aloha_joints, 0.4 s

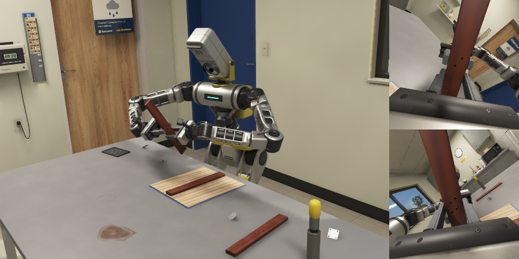R joints 74 48 -92 100 18 44 -91, 440 -16 1017, 0 98 20, 87 10 -49, 40. L joints 55 45 -58 107 -53 44 -28, 424 1 991, 0 -98 -20, -86 -10 49, 40. Torso joints 345. Base. Camera 1650 1277 1529, -71 -65 -29, -67 74 -5
[0.961, 0.783, -1.010, 1.871, -0.924, 0.762, -0.494, 0.36, 1.291, 0.845, -1.602, 1.738, 0.313, 0.762, -1.587, 0.36, 0.345, 0.000, 0.000, 0.000]

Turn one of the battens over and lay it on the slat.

[0.961, 0.783, -1.011, 1.872, -0.925, 0.761, -0.494, 0.27, 1.291, 0.845, -1.602, 1.738, 0.313, 0.762, -1.587, 0.55, 0.345, 0.000, 0.000, 0.000]
